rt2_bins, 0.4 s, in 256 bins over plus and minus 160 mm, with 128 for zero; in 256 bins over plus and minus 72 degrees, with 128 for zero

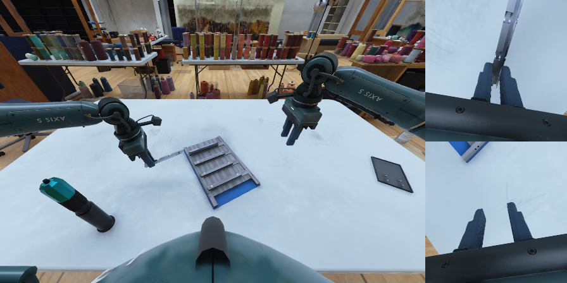R 470 -247 182, -1 0 -100, 100 3 -1, 34. L 440 221 93, 0 -18 -98, -93 -36 7, 13. Base. Head 0 42. Camera 113 0 485, 74 0 -67, 0 -100 0

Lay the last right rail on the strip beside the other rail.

0 118 171 133 148 117 173 177 137 75 150 115 107 71 254 128 128 128 128 128
